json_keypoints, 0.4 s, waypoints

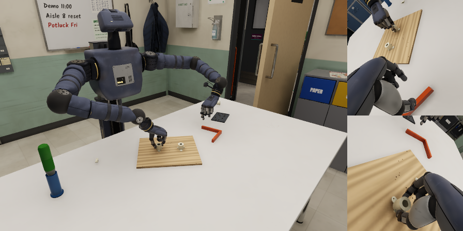R 451 -30 39, 0 2 -100, 24 97 1, 13, tips 14 28 124, 15 67 125, 7 45 63, -10 43 56, -22 42 51. L 470 337 93, 1 0 -100, 0 100 0, 25, tips 15 -19 124, 15 -75 125, 6 -44 75, -10 -40 66, -22 -39 59. Camera 1186 -616 624, -66 63 -41, 69 73 0
{"right": {"points": [451.2, -32.0, 159.4, 446.7, -46.2, 39.1, 454.6, -13.9, 39.6], "thumb": [14.2, 27.6, 123.7], "index": [14.8, 66.7, 124.6], "middle": [6.7, 44.7, 63.0], "ring": [-10.2, 42.7, 55.6], "little": [-21.8, 42.1, 50.7]}, "left": {"points": [468.6, 337.6, 212.9, 469.7, 359.6, 92.8, 469.6, 314.6, 93.0], "thumb": [15.0, -19.2, 124.1], "index": [15.5, -74.7, 125.0], "middle": [6.5, -43.9, 74.5], "ring": [-9.7, -40.0, 65.6], "little": [-21.7, -39.4, 59.1]}}

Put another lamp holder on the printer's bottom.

{"right": {"points": [452.0, -32.8, 153.8, 448.9, -40.5, 33.6, 453.8, -21.2, 33.9], "thumb": [14.7, 38.5, 120.8], "index": [16.5, 55.1, 121.7], "middle": [6.7, 44.8, 63.0], "ring": [-10.4, 43.0, 55.4], "little": [-21.4, 42.0, 50.6]}, "left": {"points": [468.5, 337.4, 213.0, 469.6, 359.5, 92.9, 469.5, 314.3, 93.1], "thumb": [15.2, -19.9, 124.1], "middle": [6.5, -44.0, 73.8], "ring": [-9.7, -40.0, 65.7], "little": [-21.6, -39.4, 59.1]}}
